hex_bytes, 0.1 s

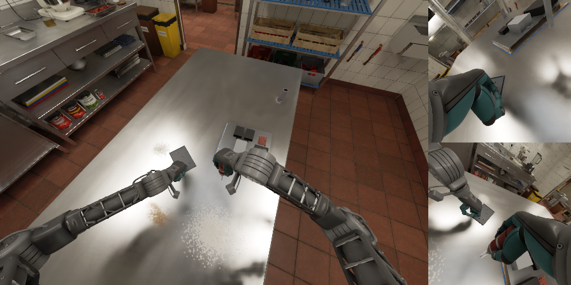R 35 533 204, 1 100 -3, -60 3 80, 27, tips 15 25 124, 24 66 125, 6 67 125, -10 43 56. L -161 702 237, -4 100 4, -43 2 -90, 0, tips 17 -40 106, 19 -52 108, 6 -44 69, -10 -42 61. Base. Head 0 58. Camera 1476, 0 85 52, 100 0 0

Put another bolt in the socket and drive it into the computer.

800800800800800800DF880080080080080080080080080080080080081F8327F88197F68ECFFF800800800800800800800800800800800800800800800800800
